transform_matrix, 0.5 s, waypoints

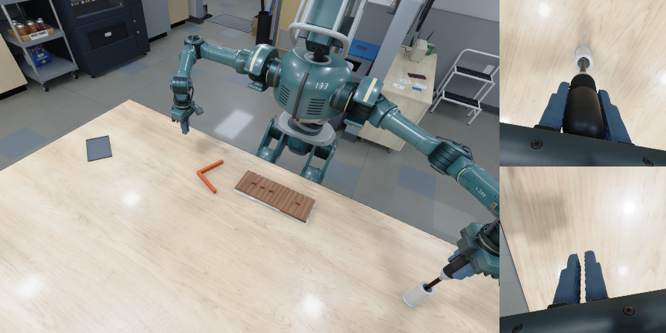R 332 -398 890, 0 0 -100, 98 18 0, 7. L 465 595 997, 0 1 -100, 96 26 0, 33. Base. Camera 1006 233 1612, -64 -29 -71, -50 86 9
right matrix: -0.180 0.984 -0.004 0.332 0.984 0.180 -0.002 -0.398 -0.001 -0.004 -1.000 0.890; gripper: 0.007
left matrix: -0.264 0.964 -0.001 0.465 0.964 0.264 0.008 0.595 0.008 0.001 -1.000 0.997; gripper: 0.033
base: 0.000 0.000 0.000

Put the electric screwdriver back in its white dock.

right matrix: -0.180 0.984 -0.003 0.332 0.984 0.180 -0.002 -0.398 -0.001 -0.004 -1.000 0.890; gripper: 0.009
left matrix: -0.264 0.965 0.000 0.465 0.965 0.264 0.007 0.595 0.007 0.002 -1.000 0.937; gripper: 0.000
